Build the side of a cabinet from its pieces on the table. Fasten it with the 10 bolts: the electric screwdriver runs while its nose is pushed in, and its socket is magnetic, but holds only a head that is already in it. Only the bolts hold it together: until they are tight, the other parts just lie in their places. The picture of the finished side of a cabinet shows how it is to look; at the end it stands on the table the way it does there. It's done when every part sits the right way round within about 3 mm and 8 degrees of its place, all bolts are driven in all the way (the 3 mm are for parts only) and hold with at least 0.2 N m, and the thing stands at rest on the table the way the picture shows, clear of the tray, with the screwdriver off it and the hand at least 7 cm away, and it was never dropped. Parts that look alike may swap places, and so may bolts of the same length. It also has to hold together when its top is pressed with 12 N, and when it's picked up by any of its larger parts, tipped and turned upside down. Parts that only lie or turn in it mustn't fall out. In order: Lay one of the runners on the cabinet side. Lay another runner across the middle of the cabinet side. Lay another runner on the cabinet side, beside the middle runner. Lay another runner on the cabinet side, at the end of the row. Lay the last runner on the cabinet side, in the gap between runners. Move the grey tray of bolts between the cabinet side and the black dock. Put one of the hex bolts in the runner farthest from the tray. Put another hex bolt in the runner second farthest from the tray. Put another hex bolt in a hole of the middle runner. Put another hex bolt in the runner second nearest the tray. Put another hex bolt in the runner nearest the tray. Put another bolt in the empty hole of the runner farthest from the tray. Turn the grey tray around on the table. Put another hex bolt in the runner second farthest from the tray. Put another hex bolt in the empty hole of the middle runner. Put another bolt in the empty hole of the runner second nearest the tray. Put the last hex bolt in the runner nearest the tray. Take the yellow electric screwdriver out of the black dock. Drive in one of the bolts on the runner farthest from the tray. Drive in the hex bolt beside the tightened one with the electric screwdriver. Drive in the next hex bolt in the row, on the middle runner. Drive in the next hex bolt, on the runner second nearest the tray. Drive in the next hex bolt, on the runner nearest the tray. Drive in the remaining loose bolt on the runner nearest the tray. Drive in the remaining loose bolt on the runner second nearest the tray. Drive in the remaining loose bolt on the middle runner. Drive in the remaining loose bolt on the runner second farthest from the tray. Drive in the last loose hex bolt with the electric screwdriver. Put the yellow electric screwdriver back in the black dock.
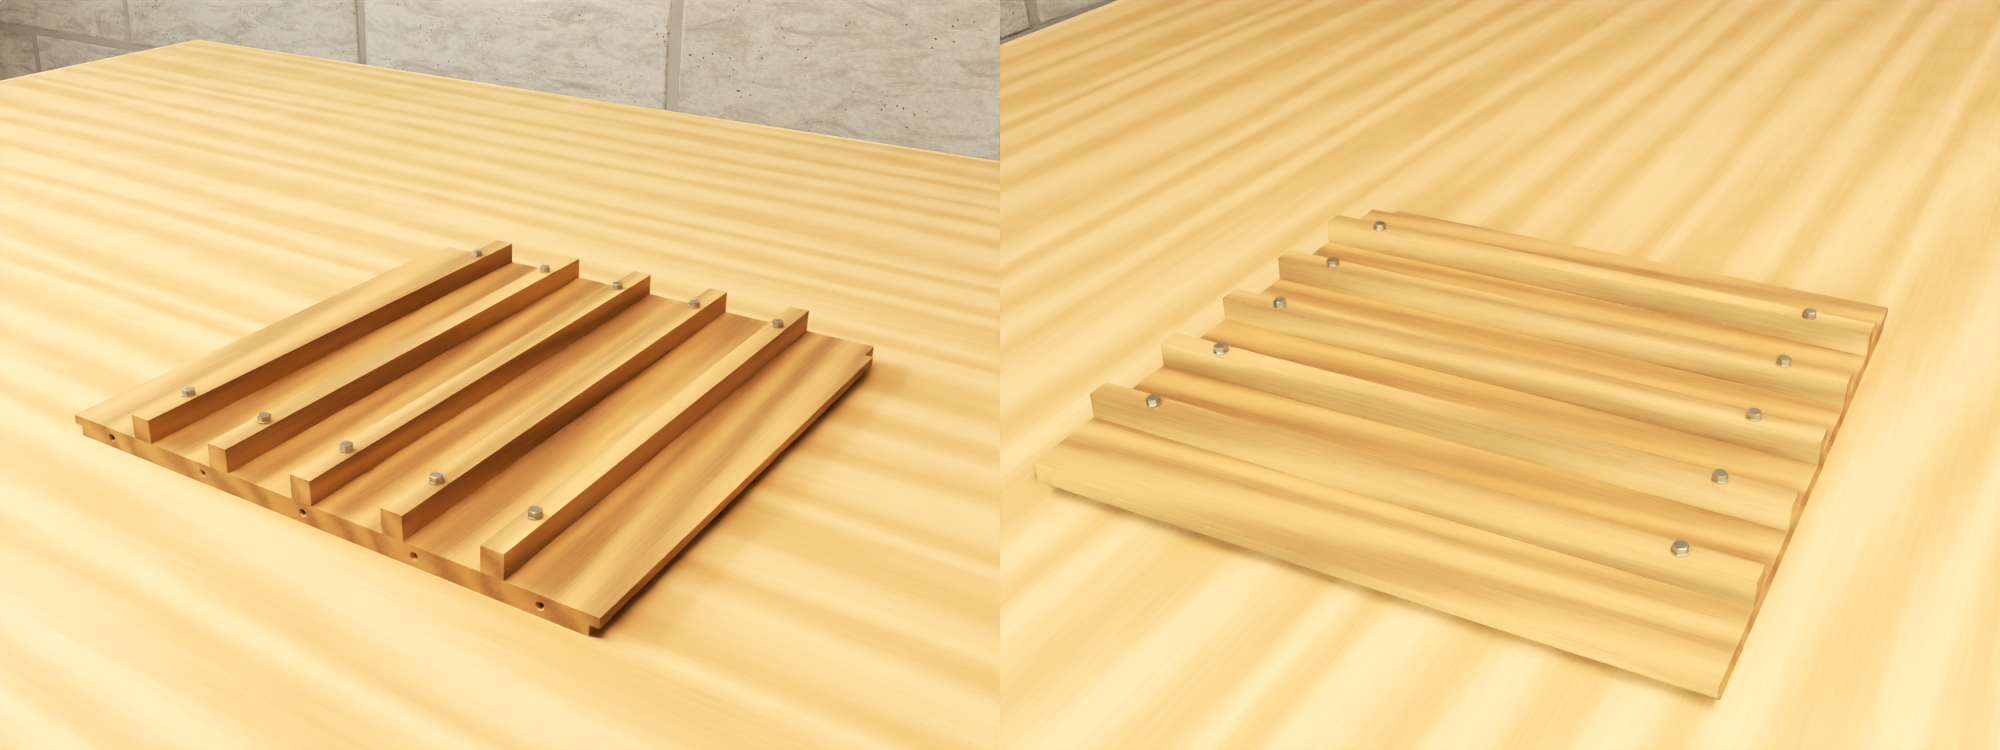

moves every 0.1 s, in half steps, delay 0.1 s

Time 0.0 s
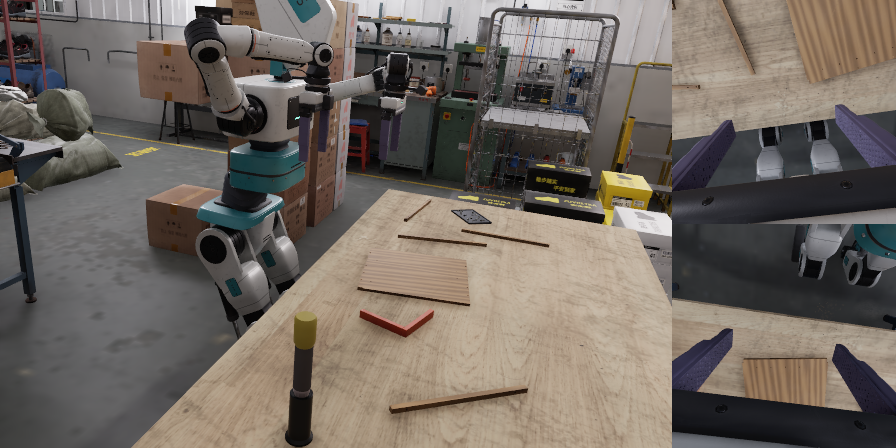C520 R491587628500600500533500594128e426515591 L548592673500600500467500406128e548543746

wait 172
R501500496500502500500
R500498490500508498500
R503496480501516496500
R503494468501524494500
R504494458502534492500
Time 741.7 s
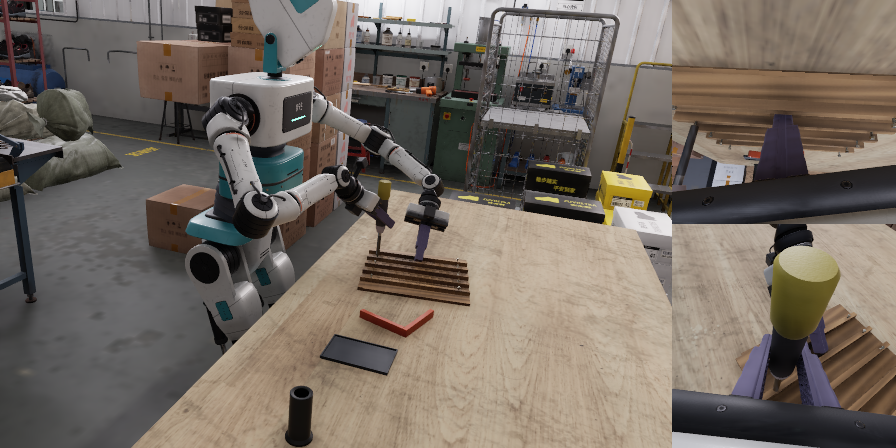C520 R549635636561561550564500423030e464602541 L574661630481567428598518490000e543595735

R504514499
hold
R502514499
hold
hold
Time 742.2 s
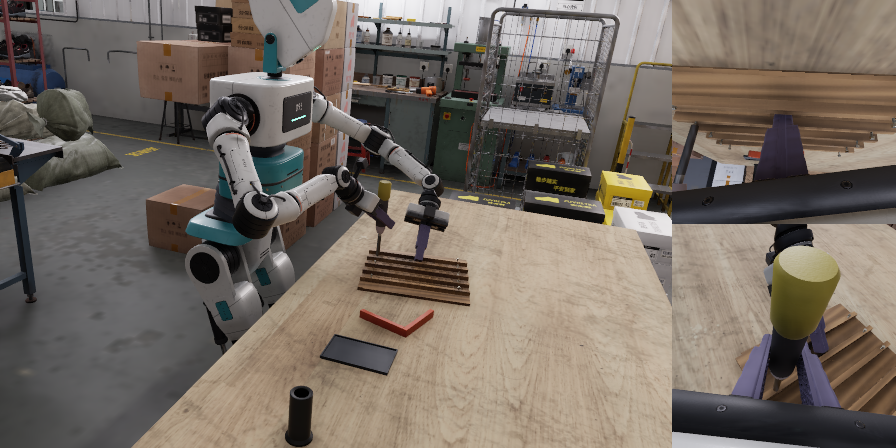C520 R549636636561561550564500423030e464602541 L574661630481567428598518490000e543595735

hold
hold
Re487526511
R502514499
R502516499
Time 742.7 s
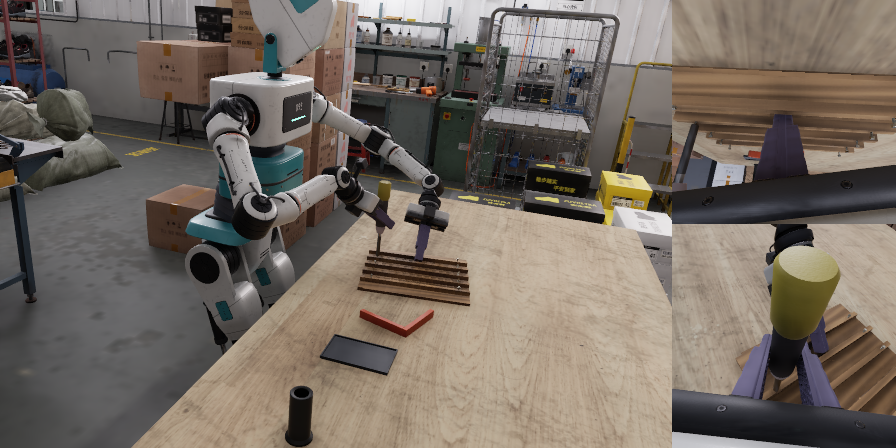C520 R549636636561561550564500423030e463604542 L574661630481567428598518490000e543595735

hold
hold
hold
hold
R504516499
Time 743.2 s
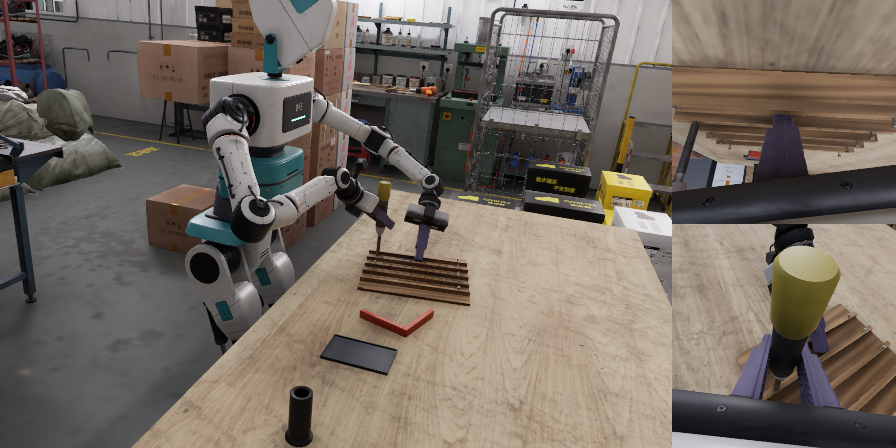C520 R549636636561561550564500423030e463605543 L574661630481567428598518490000e543595735

hold
hold
hold
L497532505
R502514499
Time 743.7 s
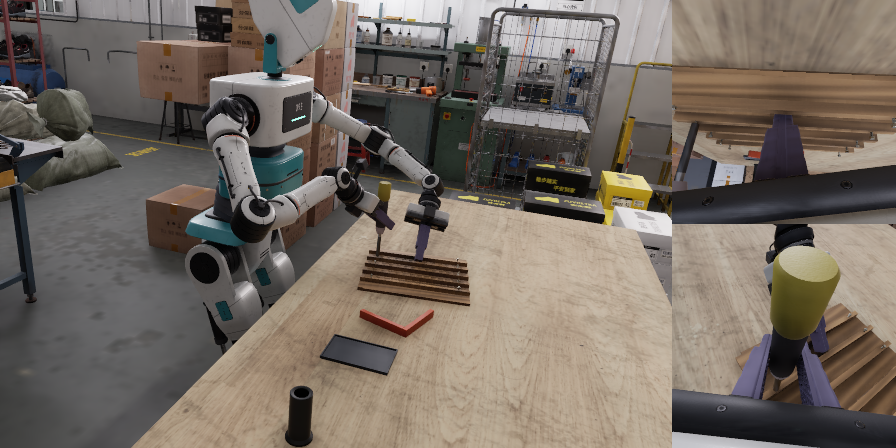C520 R549636636561562550564500423030e463605543 L574661630481567428598518490000e543595735

hold
R502514499
hold
R502516499
hold
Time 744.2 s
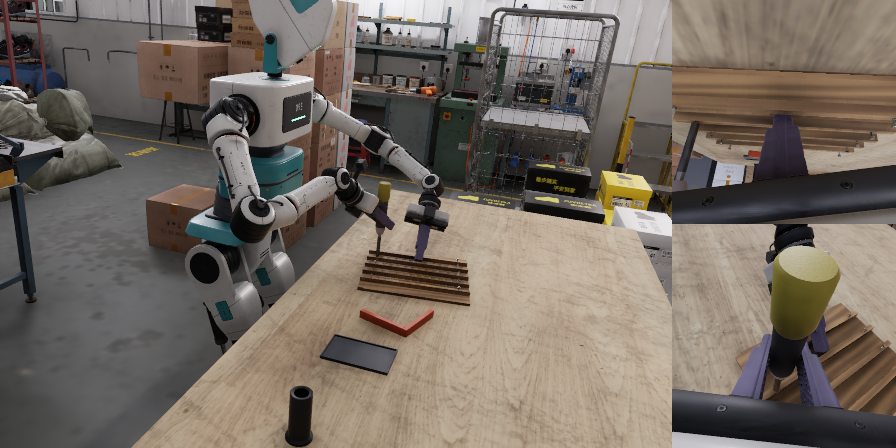C520 R549636636561561550564499423030e463605543 L574661630481567428598518490000e543595735

hold
hold
hold
Re469558536
hold
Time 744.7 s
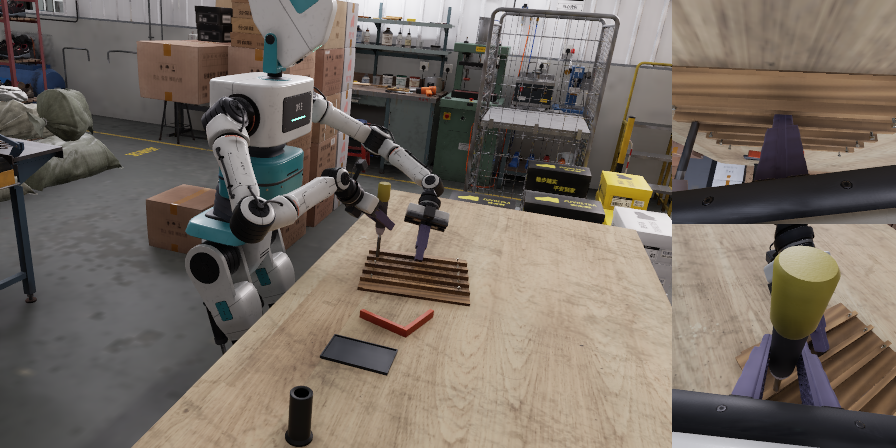C520 R549637636561561550564499423030e463605543 L574661630481567428598518490000e543595735

hold
hold
R504514499
R504516499
hold
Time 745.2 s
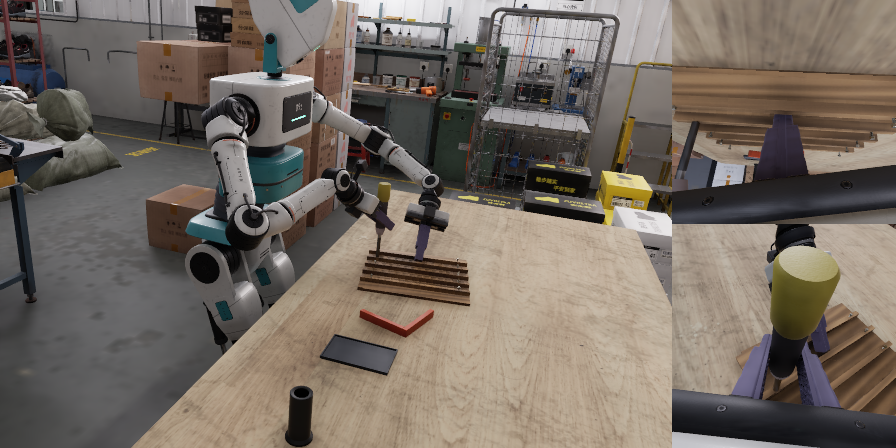C520 R549637636561561551564500423030e459612547 L574661630481567428598518490000e543595735

hold
hold
Re492512506
hold
hold
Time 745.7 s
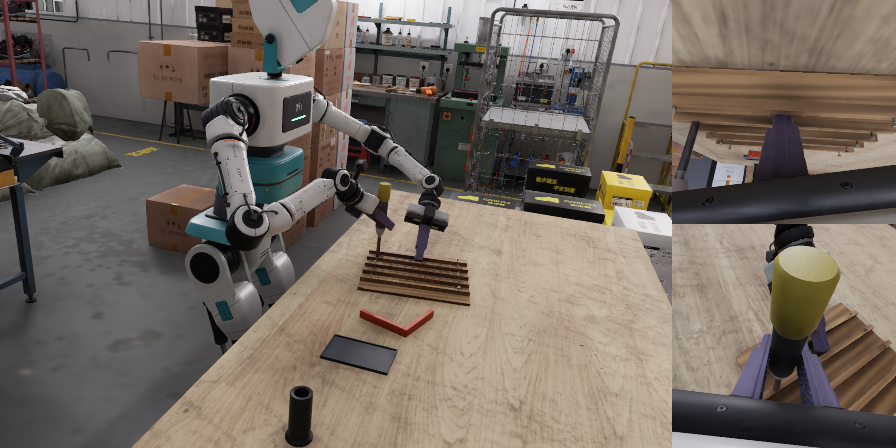C520 R549637636561561550564500423030e459612547 L574661630481567428598518490000e543595735

hold
R502514499
hold
R504512499
R504508499
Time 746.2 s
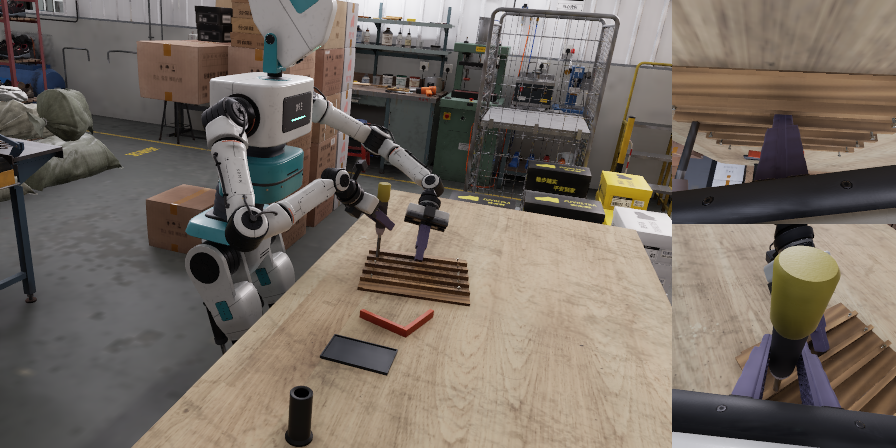C520 R549637636561561550564500423030e459613548 L574661630481567428598518490000e543595735

R504502499
R502494499
R500486498
R501480494
R497476485
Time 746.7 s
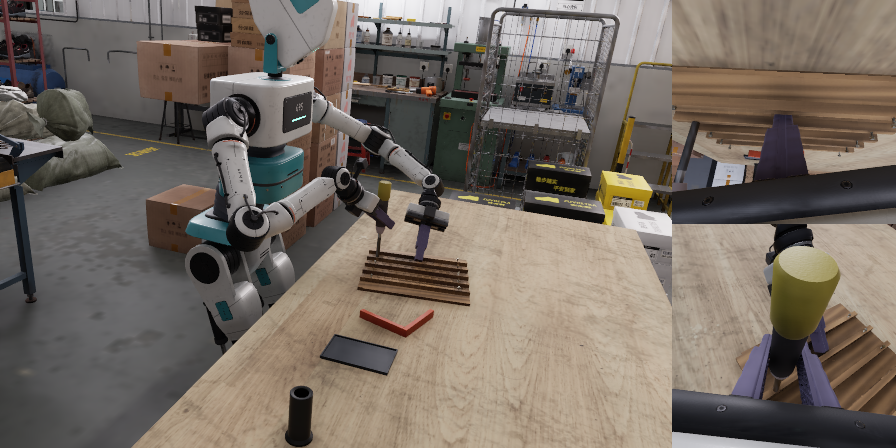C520 R549635636561561550564500423030e459612547 L574661630481567428598518490000e543595735

R492482472 L497530505
R490486463
R490490465
R492494473
R497498487
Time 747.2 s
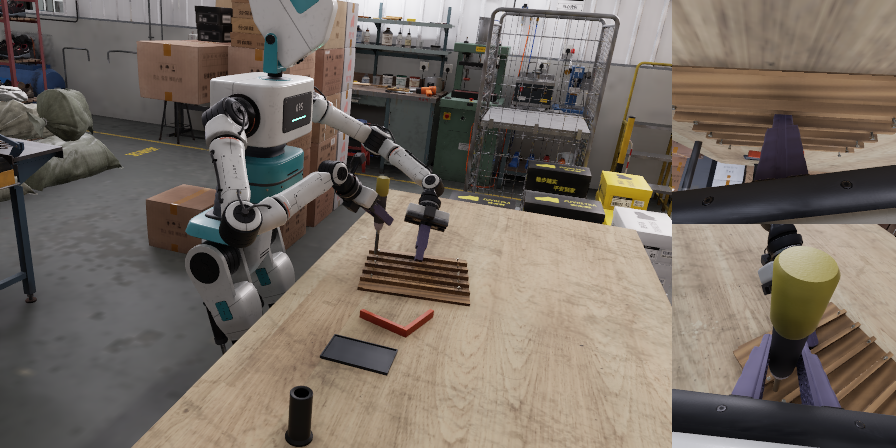C520 R546630629561561550564500423030e455607542 L574661630481567428598518490000e543595735

R501500496
hold
hold
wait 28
R503500495
R505498489
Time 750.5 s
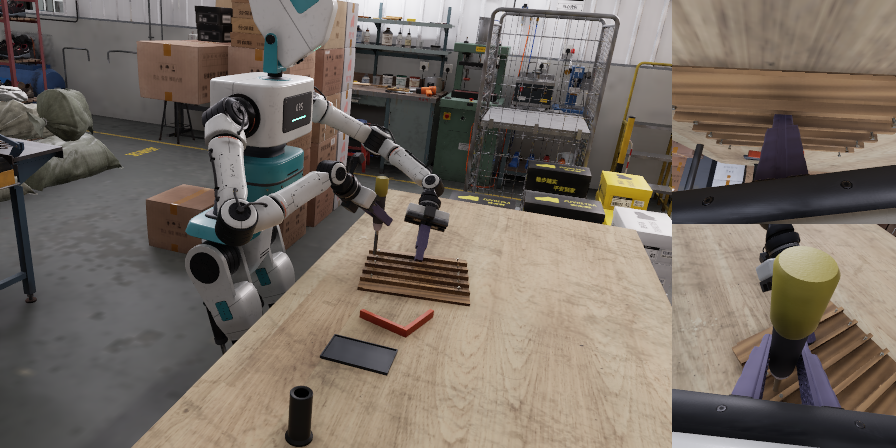C520 R545630627561561550564500423030e454606541 L574661630481567428598518490000e543595735

R506500485
R506504485
R505508489
R503510495
R502510499
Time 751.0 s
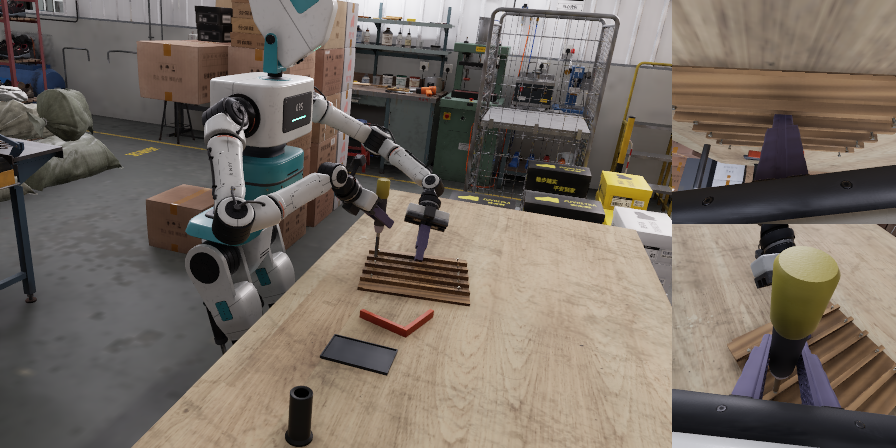C520 R546631624561561550564500423030e452605539 L574661630481567428598518490000e543595735

R502510500
R500506500
hold
hold
hold
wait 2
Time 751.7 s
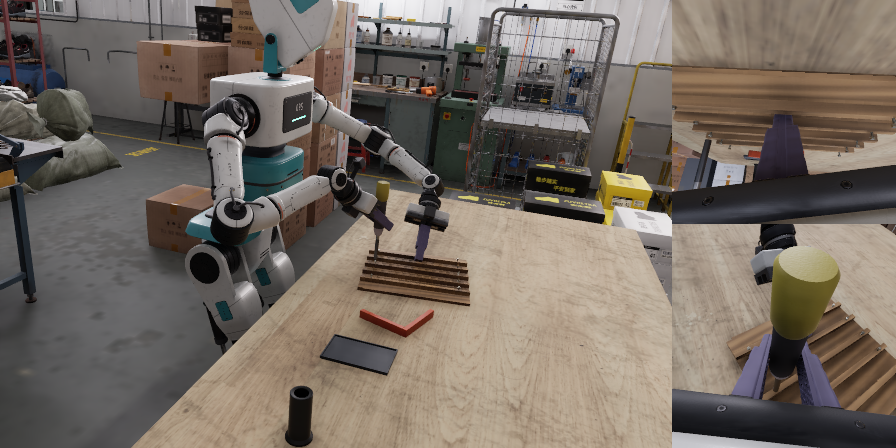C520 R546632624561561550564500423030e452606539 L574661630481567428598518490000e543595735

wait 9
R504502501
hold
hold
hold
hold
hold
hold
hold
R502500499
hold
hold
hold
hold
hold
hold
R502502499
R503502497
hold
hold
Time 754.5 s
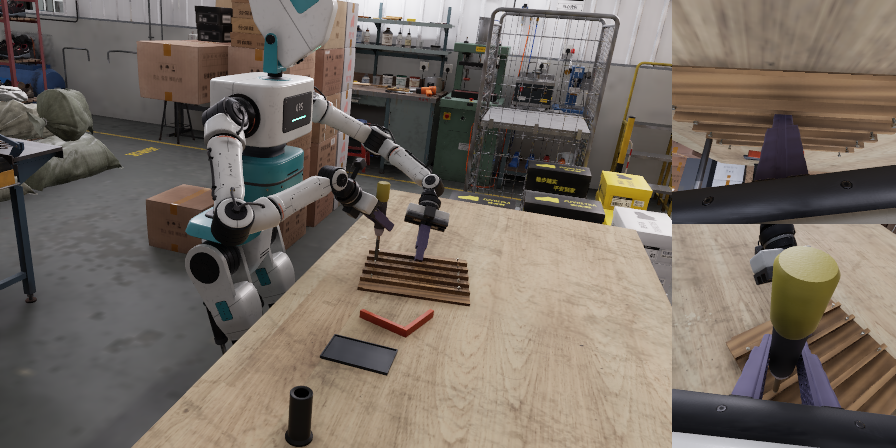C520 R547633624561561550564500423030e452606540 L574661630481567428598518490000e543595735

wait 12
R500502500
R500504500
R500506500
R500506498
R500504498
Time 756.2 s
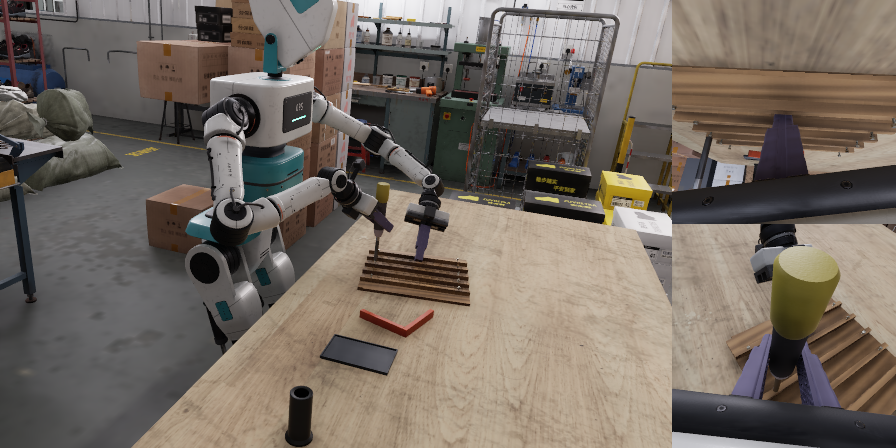C520 R546634624561561550564500423030e451606540 L574661630481567428598518490000e543595735

R500504498
R502504500
R502506500
hold
R502508499
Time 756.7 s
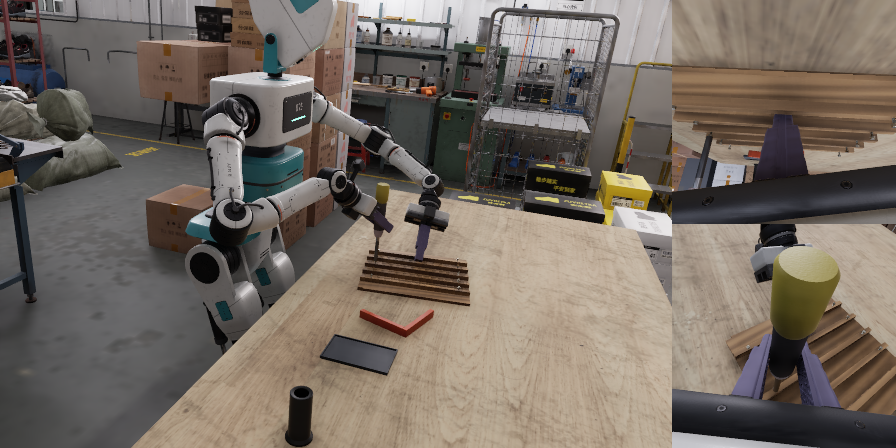C520 R546634624561561550564499423030e451606540 L574661630481567428598518490000e543595735

R502510500
hold
R502510499
hold
hold
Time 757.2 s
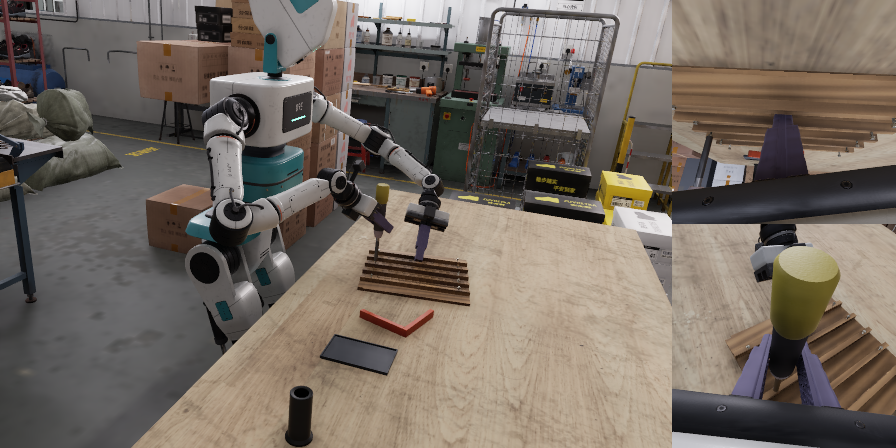C520 R546634624561561550564499423030e451606540 L574661630481567428598518490000e543595735

hold
hold
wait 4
R502508500
R502510500
R502510500
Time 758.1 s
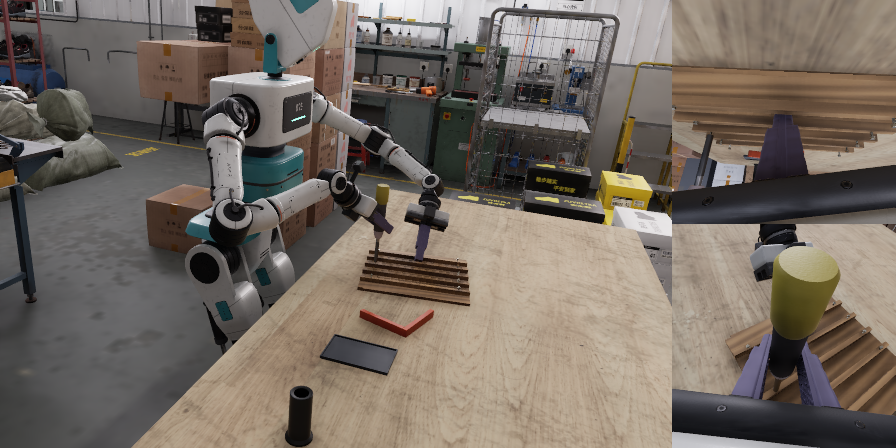C520 R546635624561561550564499423030e451607540 L574661630481567428598518490000e543595735

R502512500
hold
hold
hold
hold
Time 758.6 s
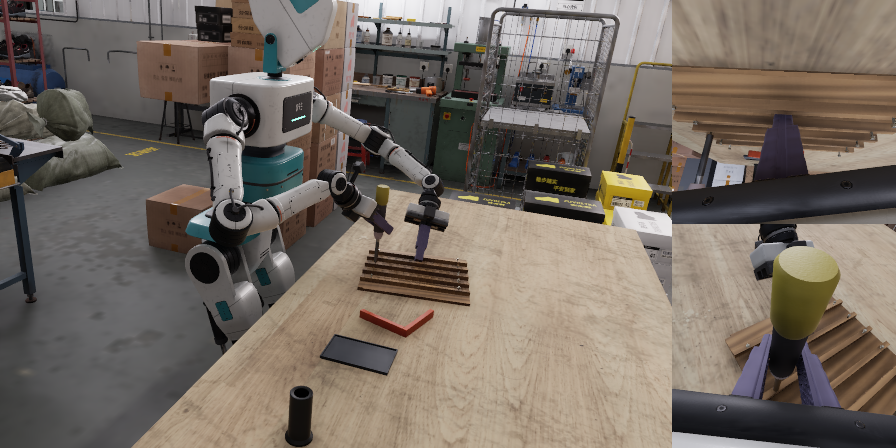C520 R546635624561561550564499423030e451607540 L574661630481567428598518490000e543595735

hold
R502510499e494510507
R502512499
hold
R502512500
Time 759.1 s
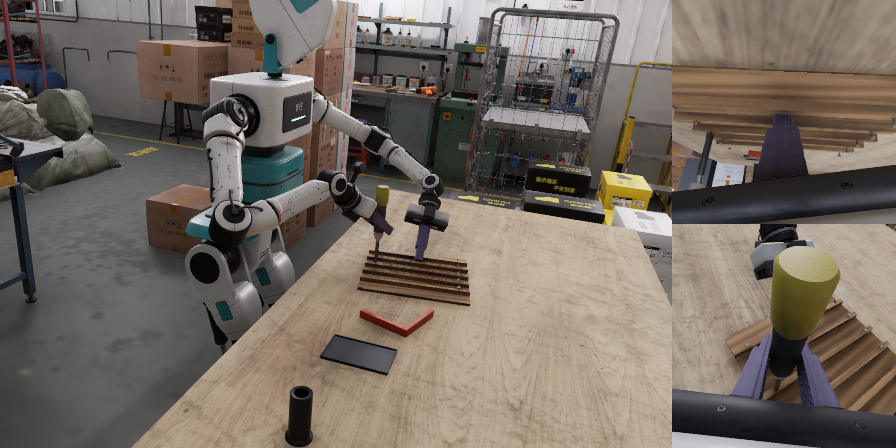C520 R546636624561561550564499423030e450608541 L574661630481567428598518490000e543595735

hold
R502514500
hold
hold
hold
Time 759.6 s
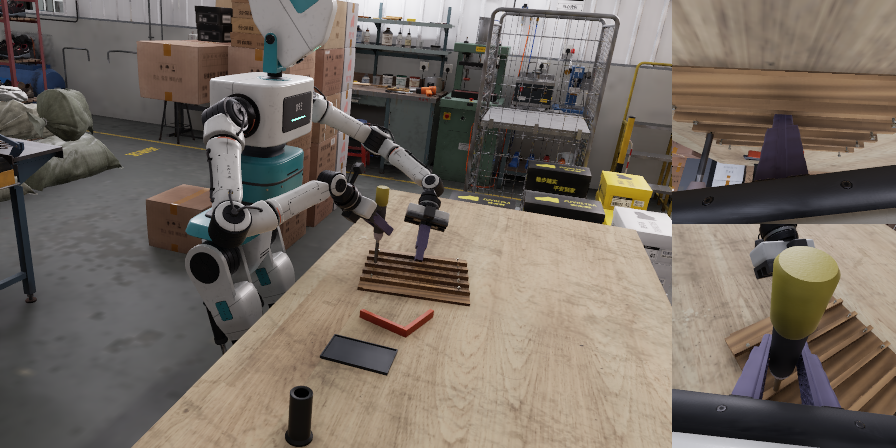C520 R546636624561561550564499423030e450608541 L574661630481567428598518490000e543595735

hold
hold
Re492512508
R502512499
hold
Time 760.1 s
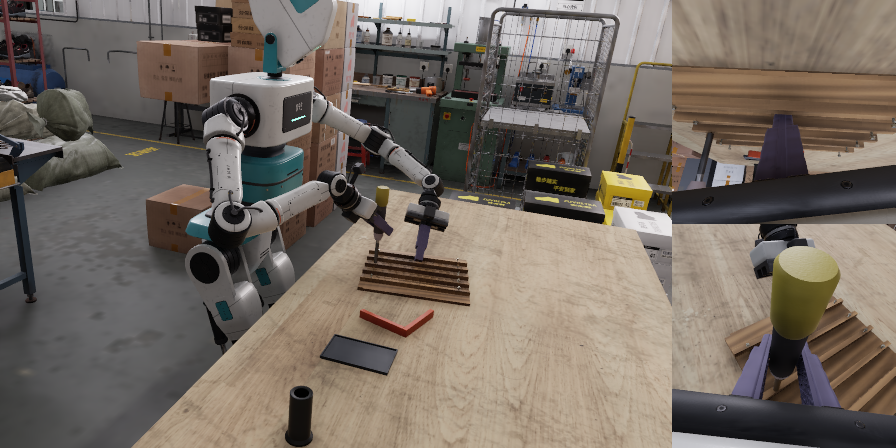C520 R546636624561561550564499423030e450609542 L574661630481567428598518490000e543595735

R502512500
R502514500
hold
hold
R502514500
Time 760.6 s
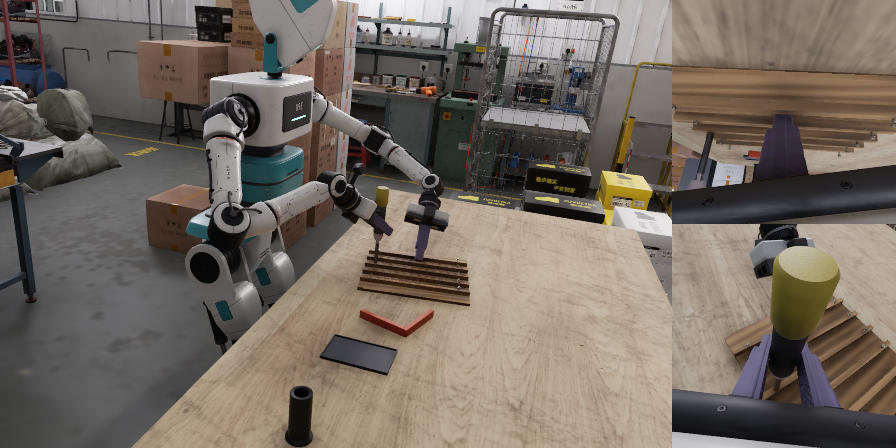C520 R546637624561561550564499423030e450609542 L574661630481567428598518490000e543595735

hold
hold
R502514500
hold
hold
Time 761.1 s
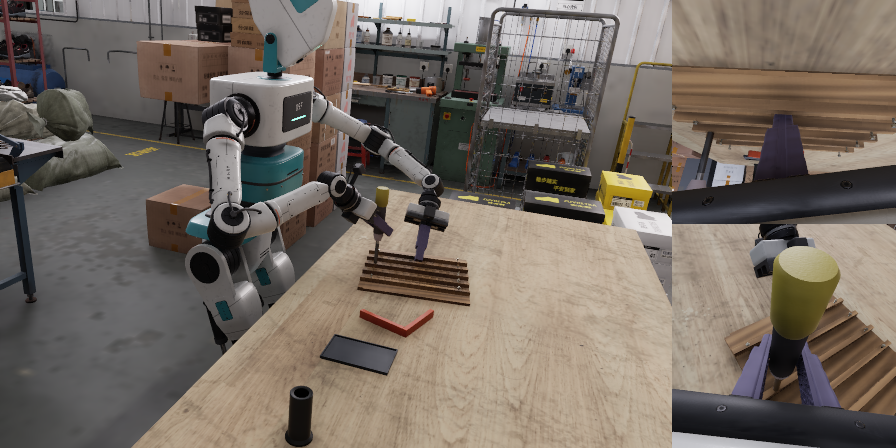C520 R546637624561561550564499423030e450609542 L574661630481567428598518490000e543595735

R502514499
hold
hold
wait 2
Re489526520
hold
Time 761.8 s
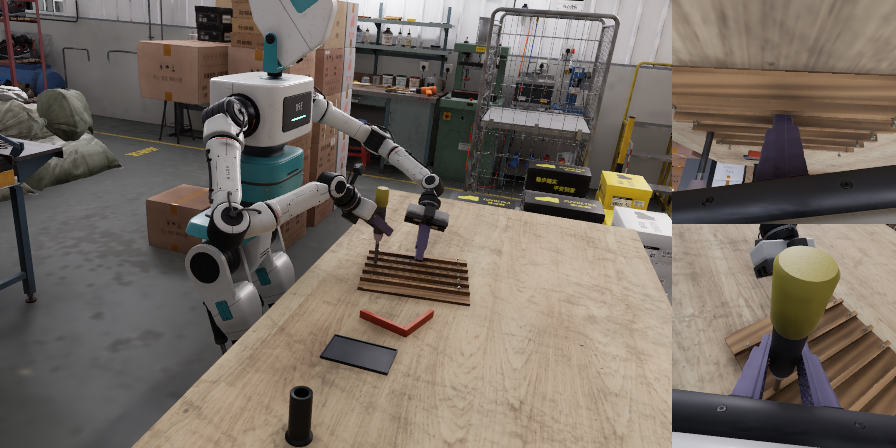C520 R546637624561561550564499423030e449609542 L574661630481567428598518490000e543595735

hold
hold
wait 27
R500508500
R500502500
R500494498
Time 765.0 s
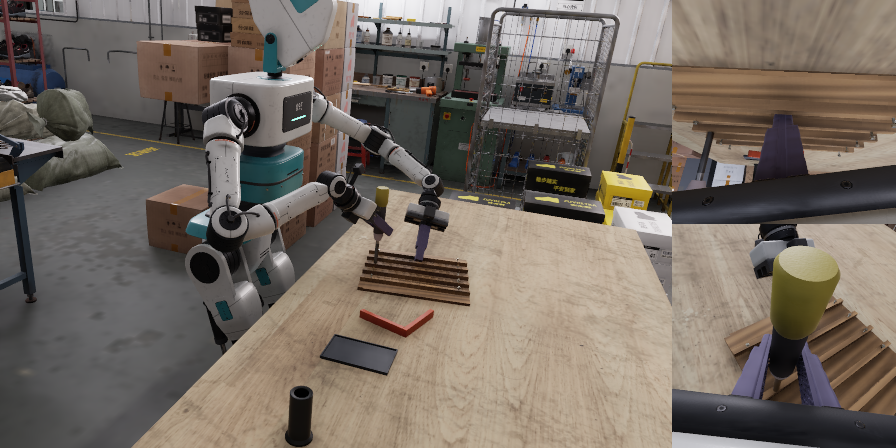C520 R546636624561561550564499423030e448612544 L574661630481567428598518490000e543595735

R500486498
R499480494
R497472487
R492478472
R489486460
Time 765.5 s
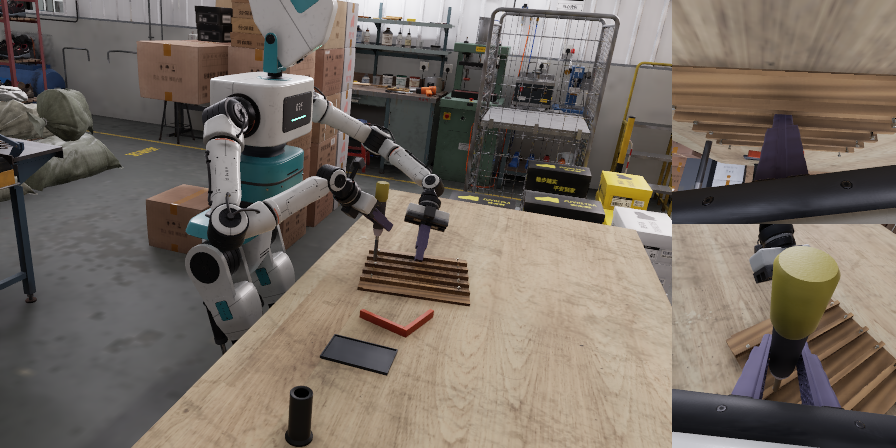C520 R545632622561562550564500423030e449610543 L574661630481567428598518490000e543595735

R486490462
R490496471
R497498485
hold
hold
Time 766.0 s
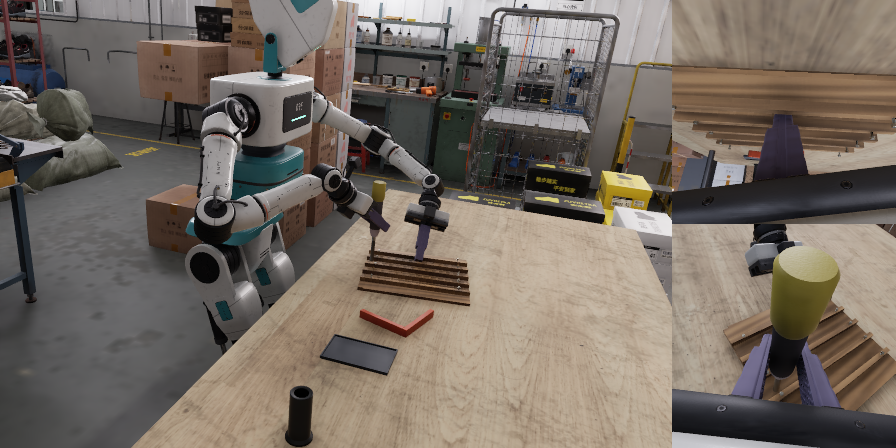C520 R543630615561561550564500423030e443604537 L574661630481567428598518490000e543595735

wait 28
R503500495
R507498489
R509500488
R511504488
R508506492
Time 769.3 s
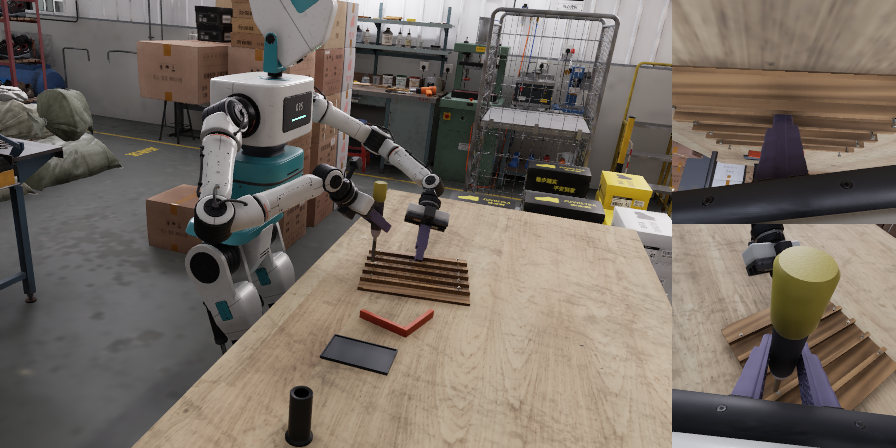C520 R543630613561562550564500423030e443604537 L574661630481567428598518490000e543595735

R503510497
R500512500
R500508500
R502506500
hold
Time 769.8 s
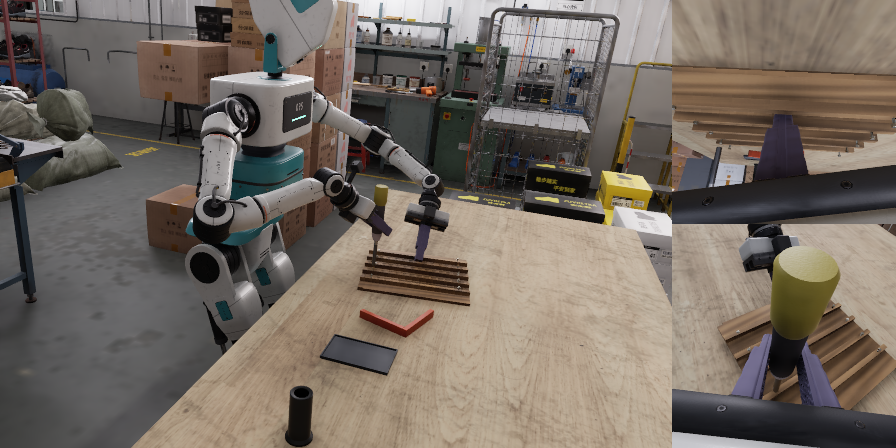C520 R544632612561561550564500423030e442604537 L574661630481567428598518490000e543595735

hold
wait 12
R500504498
R500506498
R502508499
hold
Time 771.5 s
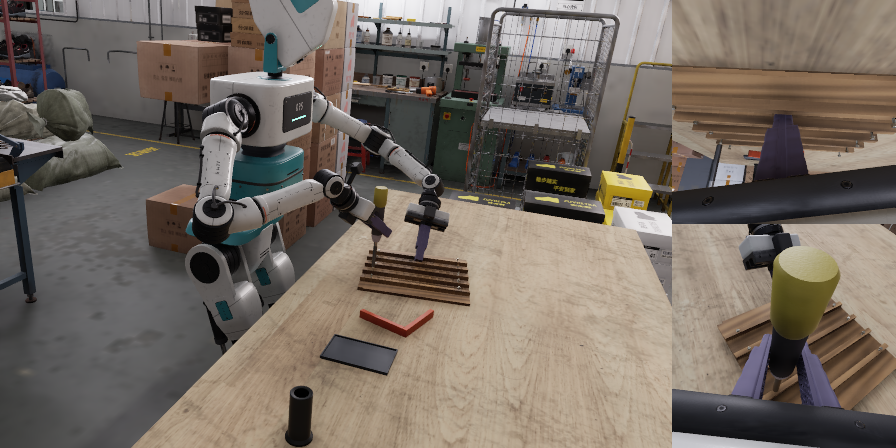C520 R544633612561561550564500423030e442604537 L574661630481567428598518490000e543595735

R502506500
hold
R500508500
hold
R500510500
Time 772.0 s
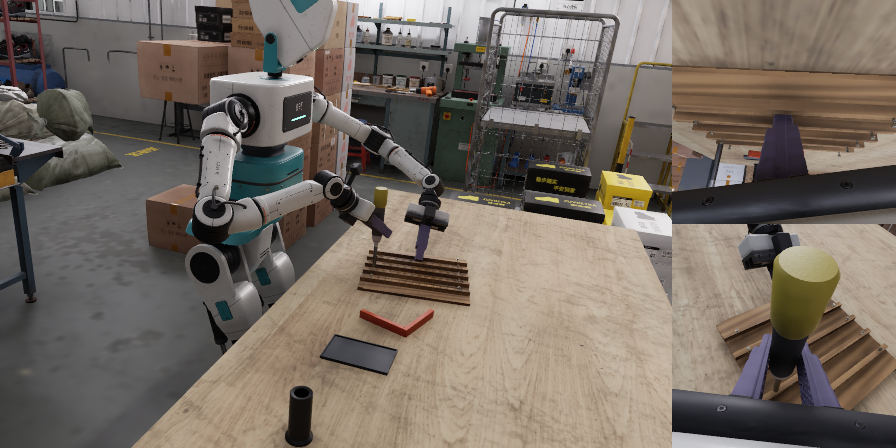C520 R544634612561561550564499423030e441605537 L574661630481567428598518490000e543595735

hold
R500510498
R500510498
R500512500
hold
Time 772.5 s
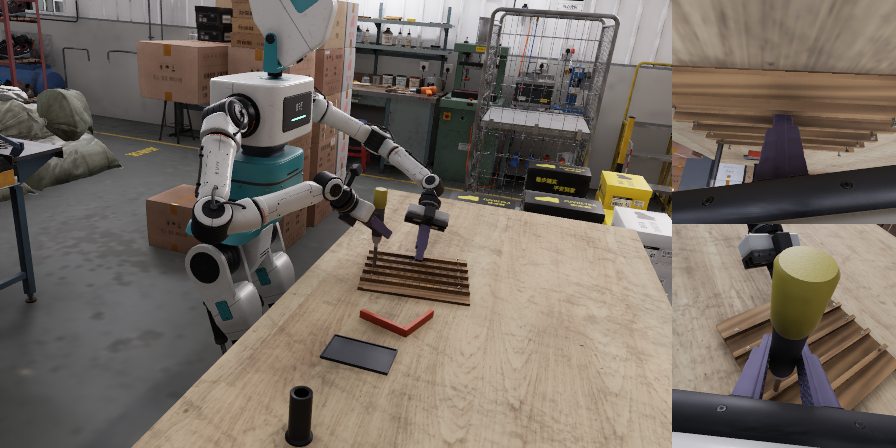C520 R544634612561561550564499423030e441605537 L574661630481567428598518490000e543595735

R502508500
hold
hold
hold
hold
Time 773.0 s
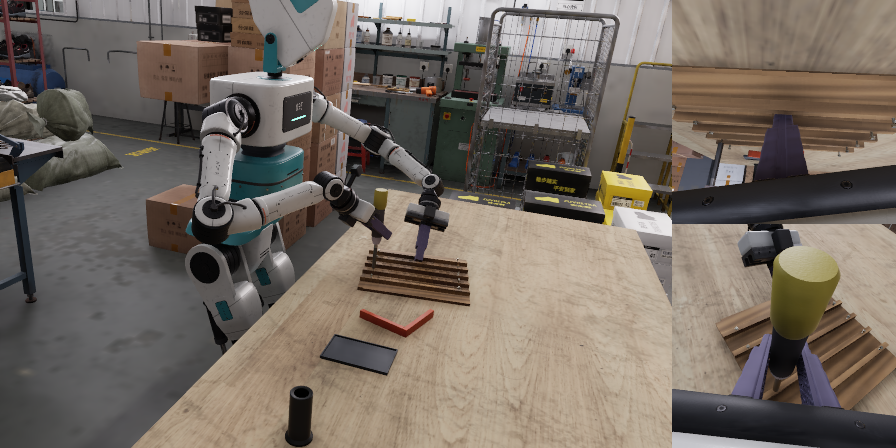C520 R544635612561562550564499423030e441605537 L574661630481567428598518490000e543595735

hold
hold
R502510500
R502512500
hold
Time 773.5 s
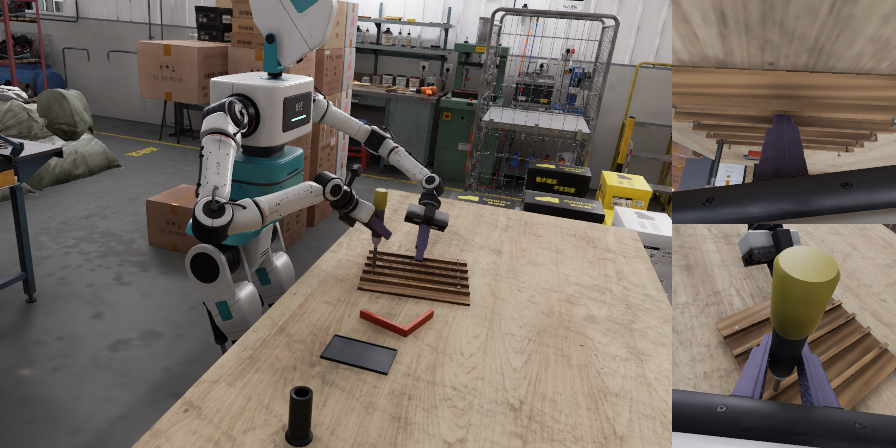C520 R544635612561562550564499423030e441605538 L574661630481567428598518490000e543595735

R502510500
hold
R502510500
hold
hold
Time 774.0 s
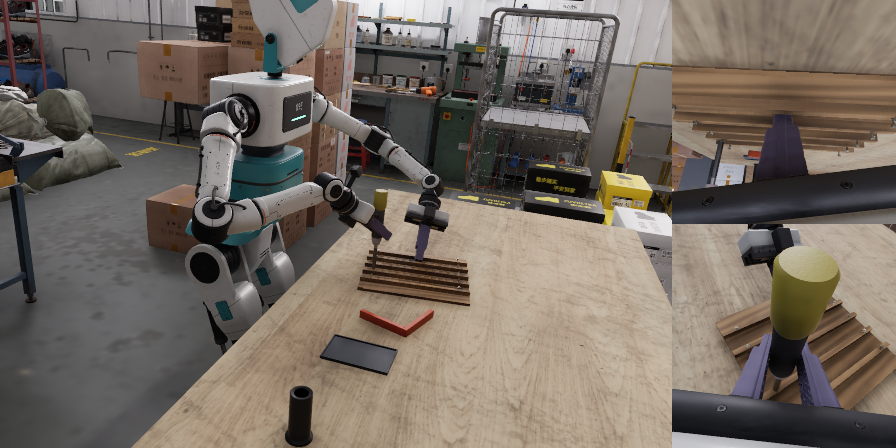C520 R544635612561562550564499423030e441605538 L574661630481567428598518490000e543595735

R502510500
R502512500
hold
R501512502
R501514502
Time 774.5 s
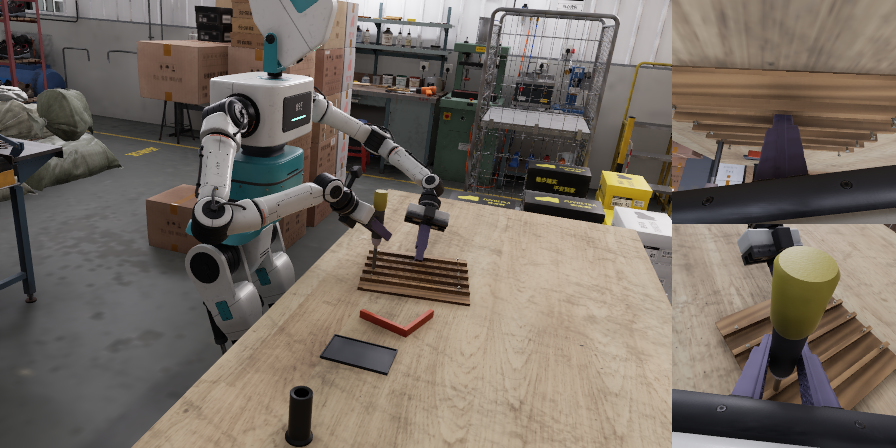C520 R544636612561561550564499423030e441605538 L574661630481567428598518490000e543595735

hold
hold
R502512500
hold
hold
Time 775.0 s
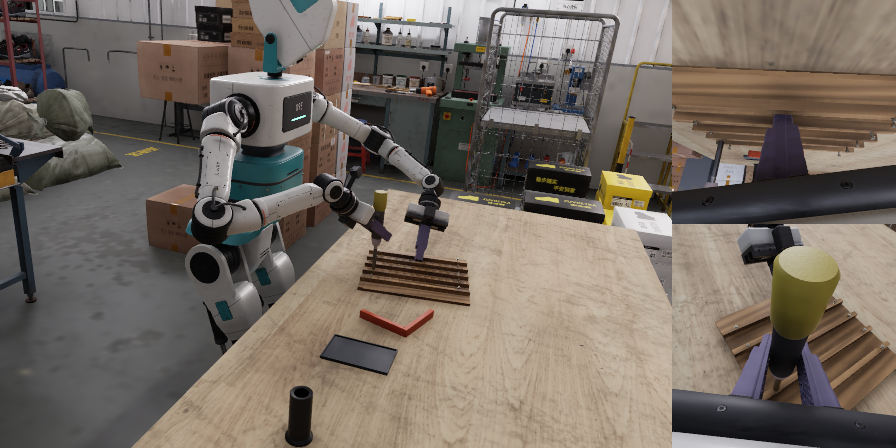C520 R544636612561562550564499423030e441605538 L574661630481567428598518490000e543595735

hold
Re494514509
R502512500
R502514500
hold
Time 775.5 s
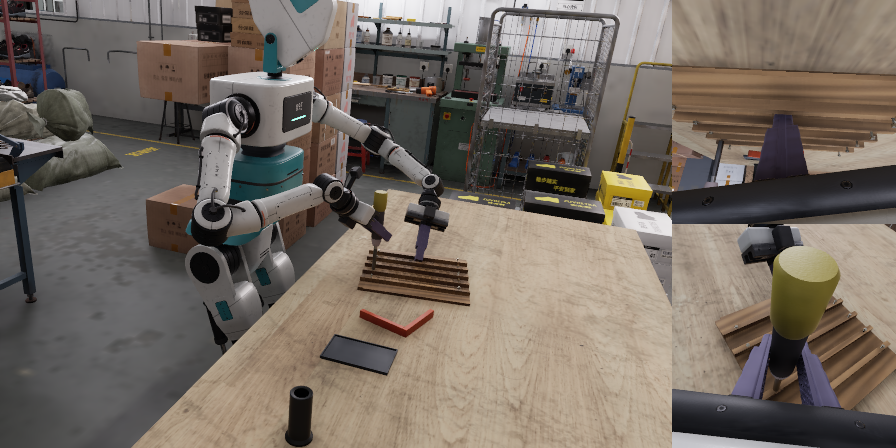C520 R544636612561562550564499423030e441607539 L574661630481567428598518490000e543595735

hold
R502514500
hold
R502514500
hold
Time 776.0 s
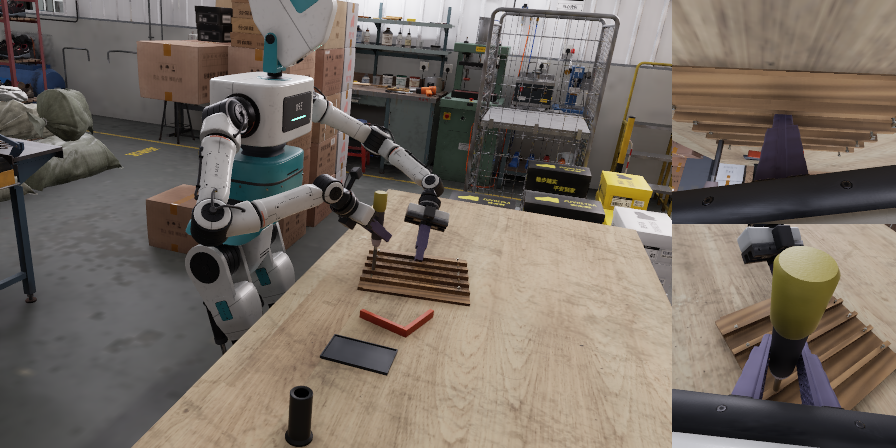C520 R544636612561561550564499423030e441607539 L574661630481567428598517490000e543595735

R502514500
hold
R502514500
hold
R502514500
